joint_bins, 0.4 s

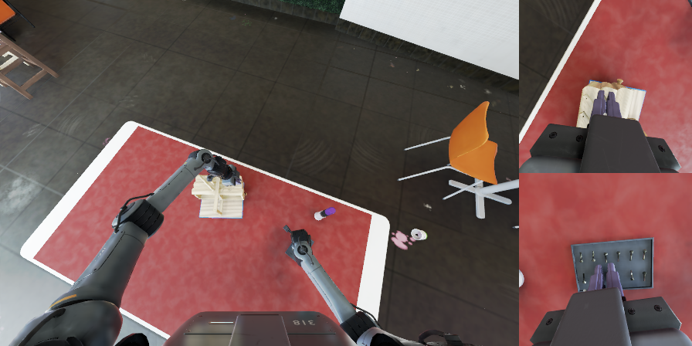R joints -17 8 -26 74 22 -68 131, 194 -227 25, -15 -23 -96, -84 55 0, 10. L joints 41 20 -59 55 -62 -23 10, 505 112 185, 0 -31 -95, -100 0 -1, 6. Torso joints 702. Base. Head 0 69. Camera 216 0 1050, 36 0 -93, 0 -100 0

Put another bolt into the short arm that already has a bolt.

128 128 128 128 128 128 128 27 128 127 128 126 129 128 127 0 128 128 128 128 128 128
